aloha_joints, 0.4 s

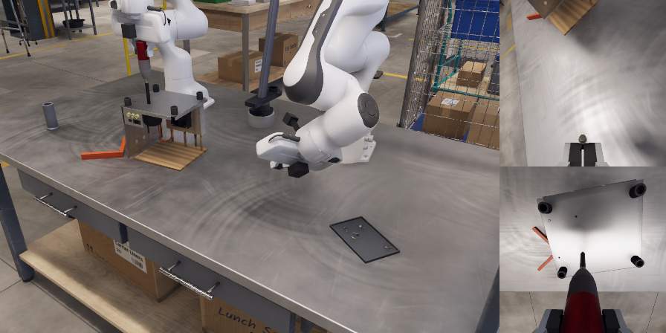R joints 54 -19 -20 135 -7 63 39, 436 -116 1107, -1 0 -100, 0 100 0, 34. L joints -70 12 53 145 46 54 2, 471 369 904, 0 -74 -68, -81 39 -43, 2. Camera 1266 853 1408, -71 -51 -48, -58 81 0
[-1.221, 0.211, 0.928, 2.526, 0.805, 0.941, 0.033, 0.02, 0.950, -0.325, -0.349, 2.359, -0.121, 1.102, 0.677, 0.43]

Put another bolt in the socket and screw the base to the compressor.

[-1.196, 0.227, 0.968, 2.535, 0.987, 1.071, 0.193, 0.00, 0.950, -0.326, -0.348, 2.358, -0.121, 1.103, 0.677, 0.00]
